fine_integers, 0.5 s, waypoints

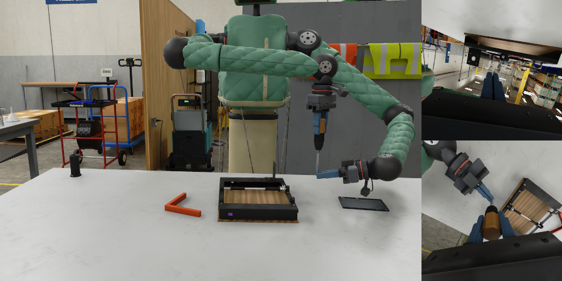R 707 212 265, 1 0 -100, 74 -67 0, 31. L 710 222 108, -26 -94 -24, 96 -27 0, 1. Camera 1870 -38 475, -97 -10 -21, -10 99 0
70668,21170,26501,28680,12798,114,3064,70987,22176,10791,16046,12178,-12581,143

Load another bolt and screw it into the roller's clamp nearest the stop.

70639,21172,26461,28672,12756,85,2074,71003,22182,10863,16018,12156,-12602,1959
